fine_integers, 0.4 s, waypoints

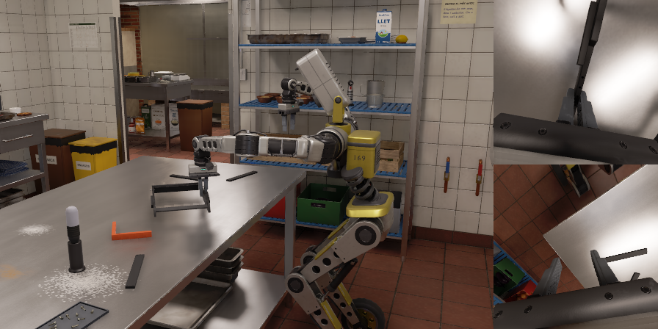R 335 -265 236, 0 -1 -100, 34 94 -1, 50. L 525 277 44, -1 0 -100, 83 55 -1, 8. Base. Camera -383 2033 653, 37 -90 -24, -93 -38 -1
33494,-26500,23647,-5412,-30922,110,5036,52471,27658,4409,-14808,-27648,94,751,0,0,0

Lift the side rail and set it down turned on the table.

33474,-26510,23646,-5412,-30926,110,5036,40126,31275,5380,-20316,-23892,-42,0,-3,-1,0
